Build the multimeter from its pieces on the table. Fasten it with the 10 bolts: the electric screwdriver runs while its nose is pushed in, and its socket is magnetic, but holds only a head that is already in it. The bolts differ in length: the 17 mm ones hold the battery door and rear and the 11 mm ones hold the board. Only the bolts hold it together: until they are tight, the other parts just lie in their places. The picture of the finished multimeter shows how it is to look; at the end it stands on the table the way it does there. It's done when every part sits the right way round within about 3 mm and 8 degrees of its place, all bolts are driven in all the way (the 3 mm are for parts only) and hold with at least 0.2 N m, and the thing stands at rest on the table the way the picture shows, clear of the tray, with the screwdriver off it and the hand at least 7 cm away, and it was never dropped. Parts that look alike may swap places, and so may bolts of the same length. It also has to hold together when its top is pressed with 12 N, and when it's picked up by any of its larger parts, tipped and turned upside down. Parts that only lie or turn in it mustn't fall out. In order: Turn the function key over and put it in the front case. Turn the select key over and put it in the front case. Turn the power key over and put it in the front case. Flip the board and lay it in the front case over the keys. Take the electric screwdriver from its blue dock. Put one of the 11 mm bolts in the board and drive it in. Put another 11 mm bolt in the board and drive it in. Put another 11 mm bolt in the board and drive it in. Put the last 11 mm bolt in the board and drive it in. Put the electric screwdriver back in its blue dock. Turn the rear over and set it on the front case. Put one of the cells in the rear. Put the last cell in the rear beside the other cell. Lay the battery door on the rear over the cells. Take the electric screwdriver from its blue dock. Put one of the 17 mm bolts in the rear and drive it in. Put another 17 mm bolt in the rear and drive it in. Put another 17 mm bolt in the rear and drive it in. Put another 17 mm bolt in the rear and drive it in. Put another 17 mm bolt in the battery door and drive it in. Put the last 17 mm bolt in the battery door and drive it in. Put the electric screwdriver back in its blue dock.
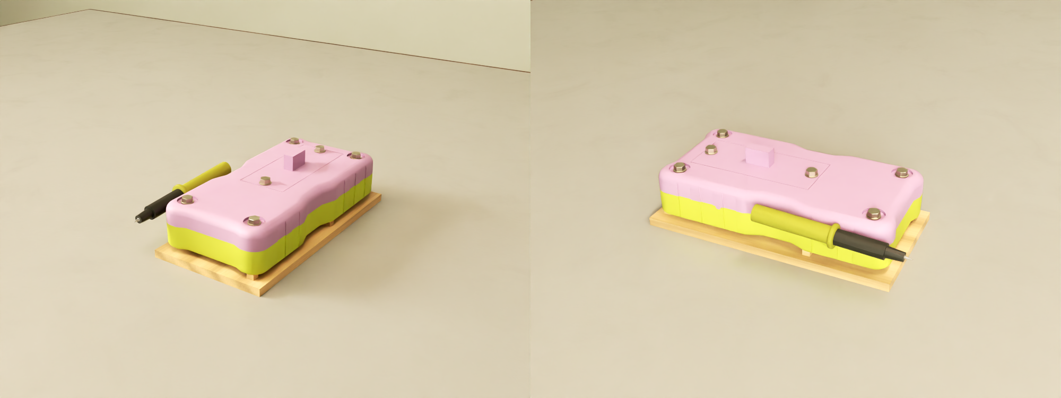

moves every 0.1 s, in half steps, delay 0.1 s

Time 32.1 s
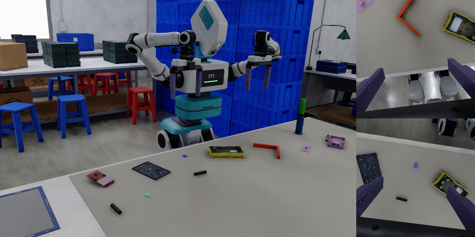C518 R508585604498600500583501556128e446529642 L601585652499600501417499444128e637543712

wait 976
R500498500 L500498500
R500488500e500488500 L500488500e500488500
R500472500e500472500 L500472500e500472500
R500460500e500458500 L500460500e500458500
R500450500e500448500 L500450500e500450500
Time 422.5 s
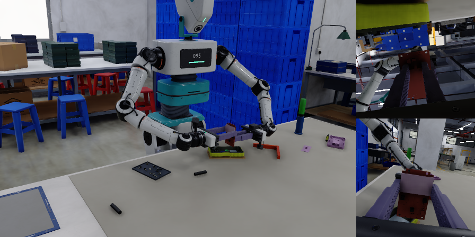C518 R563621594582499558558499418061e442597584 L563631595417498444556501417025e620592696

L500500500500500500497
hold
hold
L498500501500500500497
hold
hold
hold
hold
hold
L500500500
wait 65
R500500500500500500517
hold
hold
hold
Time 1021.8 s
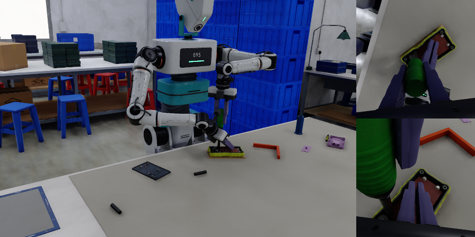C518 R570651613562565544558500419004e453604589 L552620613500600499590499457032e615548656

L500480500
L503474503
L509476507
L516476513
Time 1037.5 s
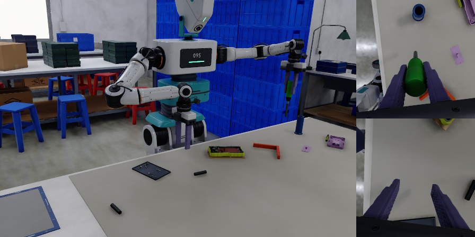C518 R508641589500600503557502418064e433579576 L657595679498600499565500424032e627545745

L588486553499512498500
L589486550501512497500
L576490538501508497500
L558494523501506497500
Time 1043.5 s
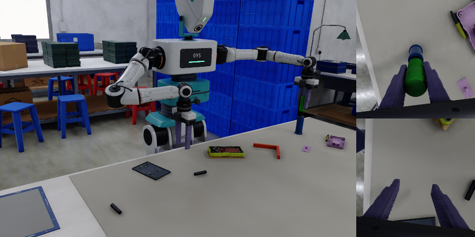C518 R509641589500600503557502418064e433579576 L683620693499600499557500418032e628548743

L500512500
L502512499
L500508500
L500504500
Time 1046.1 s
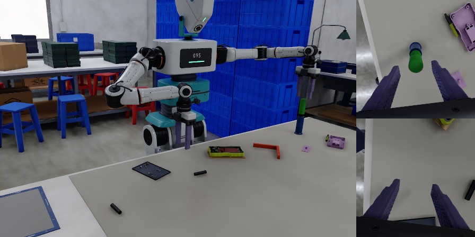C518 R508641589500600503557502418064e433579575 L683603693499600498557499418064e628546743

hold
hold
hold
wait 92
L491500493500504500500
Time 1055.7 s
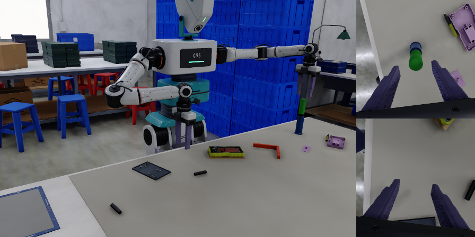C518 R509641589500600503557502418064e433579575 L683601693499600499557499418064e628546743

L476500481500512500500
L456500467500520500500
L438500455500530500500
L427500448500534500500
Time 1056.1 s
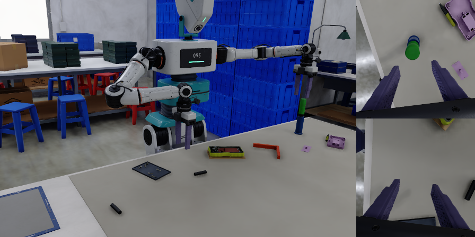C518 R509641589500600503557502418064e433579575 L675601688499600499547499412064e628546744

L424500445500536500500
L424502445501536502500
L423500443501536502500
L422498444499536503500
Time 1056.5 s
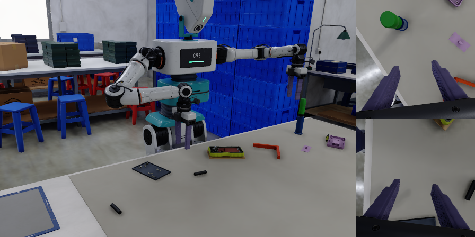C518 R508641589500600503557502418064e433579575 L659602676500600500521500402064e628546744

L422498444499534503500
L424500445501534502500
L426502444501536502500e515496465
L426502444499536503500
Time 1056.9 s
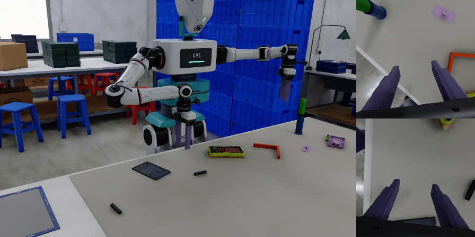C518 R509641589500600503557502418064e433579575 L641601665499600500494500400064e630547738

R500500500 L425502447498536501500
L433502452500532500500
L447498462501524502500e511496462
Re503508497 L466498476499514503500
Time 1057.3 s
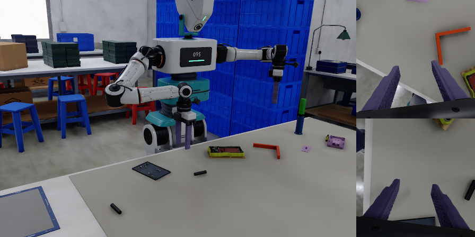C518 R509641589500600503557502418064e433578576 L626602654499600500469500405064e633547728

Le502498493
Re502506499
L500498500500500500500e499492503
Re502504499 L500502500
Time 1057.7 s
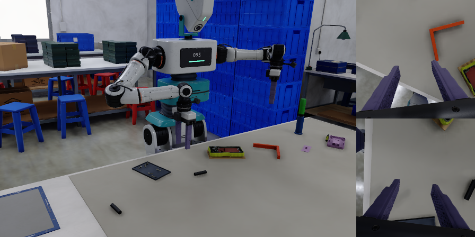C518 R508641589500600503557502418064e433579576 L623602652498600500465499406064e634547725

Le501496502
hold
hold
hold
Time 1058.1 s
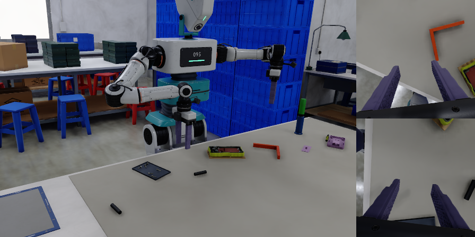C518 R509641589500600503557502418064e433578576 L623601652498600500465500406064e634546725

hold
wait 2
B493500500
B483500500
B479500500
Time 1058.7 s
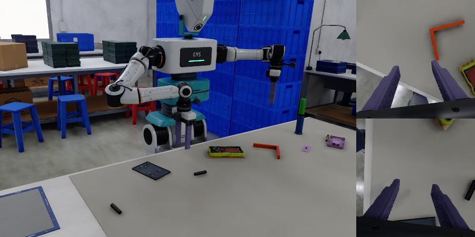C518 R508641590500600503557502418064e432578577 L623602653498600500465500406064e634546726

B485500500
B495500502
R505504496 L504504500 B501500507
R511502500501498502500 L504502511500498500500 B502500513
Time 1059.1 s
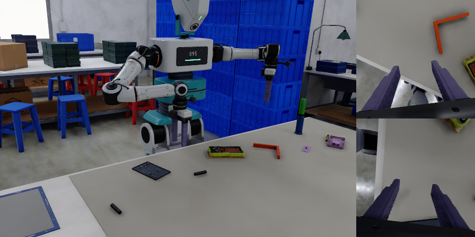C518 R504640596500600503557502418064e429578582 L619601659499600500466499406064e630546732

R516498503498494501500 L504498522500496500500 B500500520
R518498502498494501500 L505498526500494500500 B500500527
R520500503500494500500 L505500526500494500500 B500500534
R520500503500494500500 L503502526500494500500 B500500540
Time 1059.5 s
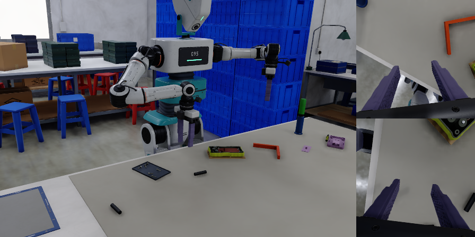C518 R513641596499600502565502424064e439580577 L622601669499600500474500403064e626546743

R518500504500494500500 L502502527500494500500 B500500546
R517500504500494500500 L501500525500494500500 B500500551
R517500506 L501500521501494502500 B500500556
R515500505500496500500 L499500522501496502500 B500500561
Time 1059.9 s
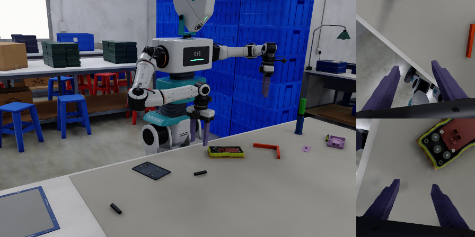C518 R530641601499600502578502437064e460581570 L623601692499600499492499400064e615546766

R515500505500496500500 L499500522500496500500 B500500565
R514498508499496498500 L497500520500496500500 B500500569
R511498507499496498500 L496500517500496500500 B500500573
R509500507500496500500 L497498514500496500500 B500500576
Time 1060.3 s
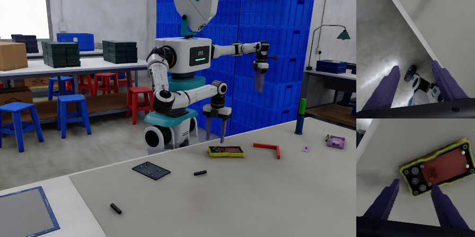C518 R551641611499600502590502456064e488582566 L620602722498600499515499401064e594545791

R509500507500496500500 L497498514 B500500579
R507500506 L496500512500498500500 B500500581
R504500505500498500500 L495500508 B500500582
R503500503 L496500506500498500500 B500500582
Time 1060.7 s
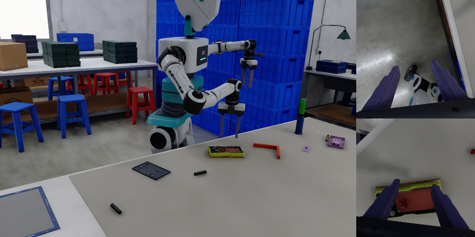C518 R570641628498600502598502482064e521582569 L607601753499600498541499409064e564545813

R503500503 B500500583
L498500501 B500500583
B500500582
R499500498 L500500500 B500500580
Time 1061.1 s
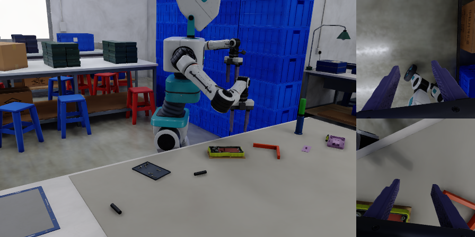C518 R584641649497600501600502508064e552582580 L587601779500600498563499423064e530545826

R499500496 L504500499 B500500579
R499500496 L505500496 B500500576
R498500494 L507500495501502502500 B500500573
R497500493500502500500 L509500495 B500500570
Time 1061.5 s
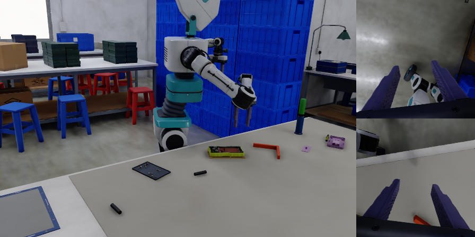C518 R592641671497600500595502532064e577582596 L564601798500600498580499440064e497545830

R498500490500504500500 L511500494500504500500 B500500566
R498500490500504500500 L512500493 B500500561
R500500487502504499500 L515500494502504499500 B500500556
R499500485500504500500 L517500494 B500500552
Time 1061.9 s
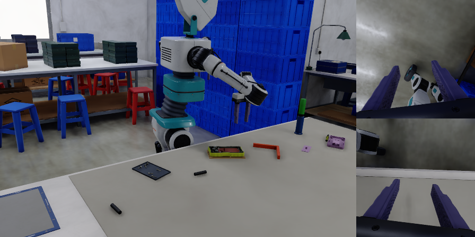C518 R594641688497600500588502548064e594582612 L543601809500600498590499456064e471545828

R499500485500504500500 L519500493500504500500 B500500546
R501500485500504500500 L521500494500506500500 B500500540
R502500482500506500500 L523500494500506500500 B500500534
R501500480500506500500 L523500494500504500500 B500500527
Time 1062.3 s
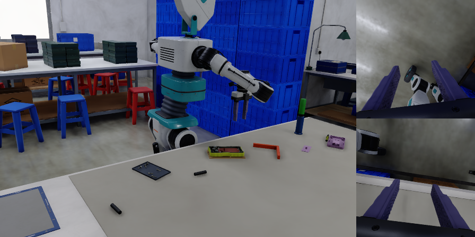C518 R593641699498600500581502558064e604581623 L530602813500600499594499466064e457546824

R501500480500506500500 L523500494500506500500 B500500521
R501500480500506500500 L525500493500506500500 B500500514
R501500480500506500500 L525500493500506500500 B500500507
R502500482500506500500 L525500493500506500500 B503500502
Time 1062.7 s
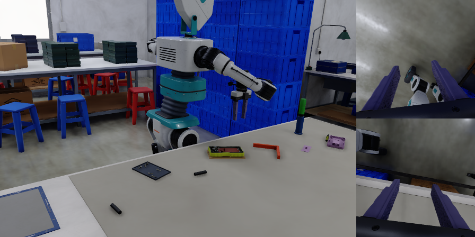C518 R593641701498600500580502560064e607580626 L527602814500600499595499468064e453546823

R503500484 L524500495500504500500 B512500500
R502500489501502502500 L516500498500504500500 B525500500
L511502500 B538500500
R504502499498502501500 L507502502 B549500500
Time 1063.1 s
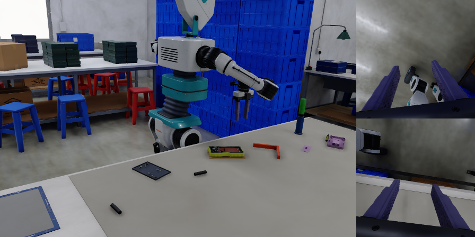C518 R598640701498600500582502557064e611579625 L535601815500600499594499465064e462547827

R502502499 B556500500
B560500500
B561500499
B559500499
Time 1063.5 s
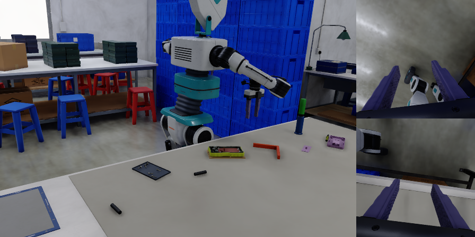C518 R618641714498600500582502556064e631578638 L555601829500600499593499464064e482547840

B554500500
B547500500
B537500500
B525500500
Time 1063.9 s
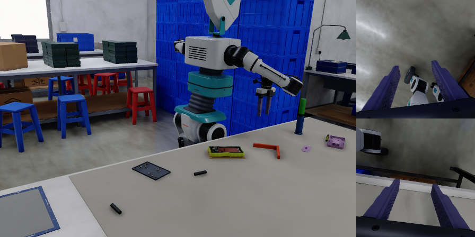C518 R638641727497600499583502556064e651579652 L576602843500600498593499464064e503547854

B511500500
hold
hold
hold
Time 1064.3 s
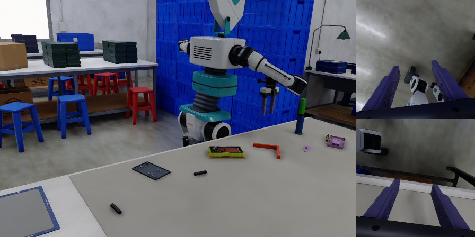C518 R643641731497600499583503556064e656579656 L581602846500600498593499464064e508547858

hold
hold
hold
hold
hold
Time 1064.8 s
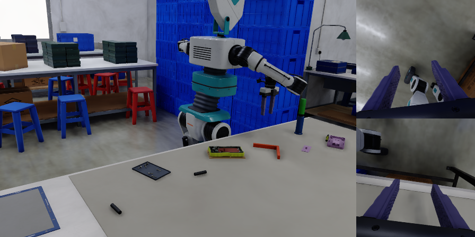C518 R643641731498600500583502556064e656579656 L581601846500600498593499464064e508547858

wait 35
R500500500500500500538
R503496486
R509490462
R515482437500502500500
R522476415
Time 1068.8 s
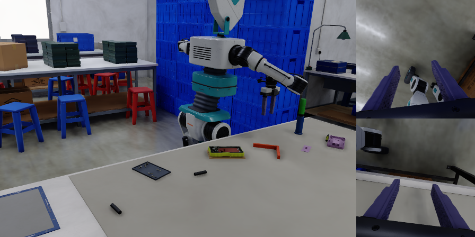C518 R644640727498600500583502556064e656576651 L581601846500600498593499464064e508547858

R524474404
R523472402500502500500
R523472402
R524472399498502501500
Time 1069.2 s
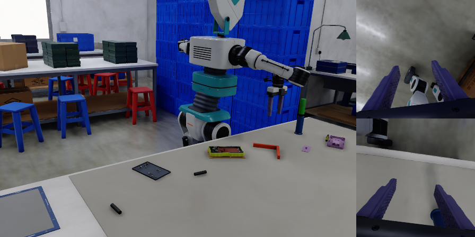C518 R649634707498600500583502555088e647560630 L581601846500600498593499464064e508547858

R524472399
R524472399500502500500
R524474399
R523474402498502501500e419422472
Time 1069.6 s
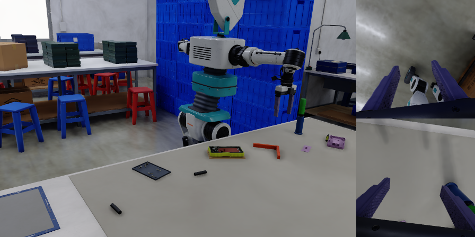C518 R654628685498600500584502554102e631537616 L581601846500600498593499464064e508547858

R523472402498504501500
R525472401
R524472399
R524474399500502500500
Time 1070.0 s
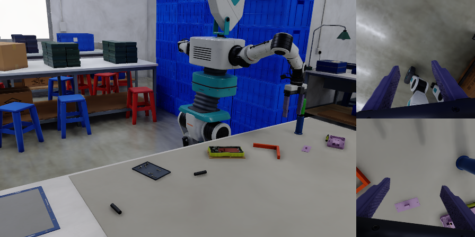C518 R659621663498600500585502552102e614521612 L581601846500600498593499464064e508547858

R526476403500504500500e456484495
R529480410498506501500
R542500435498516501500
R559524469498530501500
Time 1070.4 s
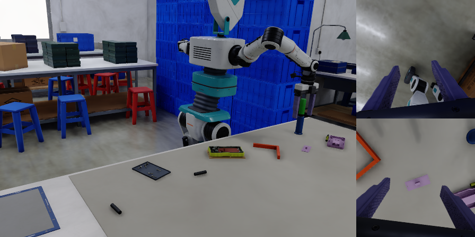C518 R665616642498600501587501550102e604516611 L581601846500600498593499464064e508547858

R576546497498542501500
R585556511497548499500
R587560517499550498500
R586560519499550498500
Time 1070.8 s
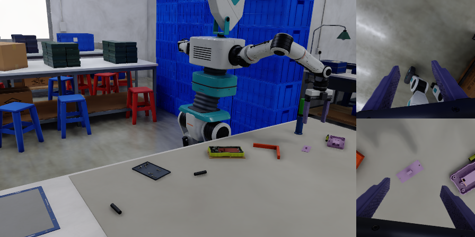C518 R681624639497600501597503523102e618525612 L581601846500600498593499464064e508547858

R588558518499552498500
R589558516499552498500
R589558516499550496500
R588560518497550497500
